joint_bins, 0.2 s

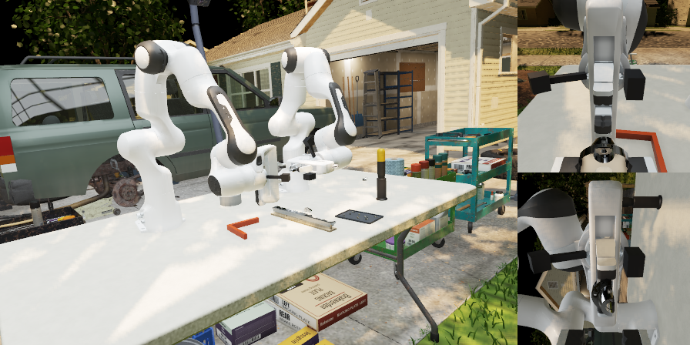R joints 2 13 16 147 106 80 -72, 430 -45 204, 2 100 -1, 0 -1 -100, 24. L joints 7 15 13 146 107 80 -162, 430 26 201, 0 -100 -1, -100 0 0, 30. Camera 1389 -882 447, -78 60 -19, 62 78 -8

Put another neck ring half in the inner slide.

121 119 118 131 105 124 142 77 130 118 126 128 117 106 140 78
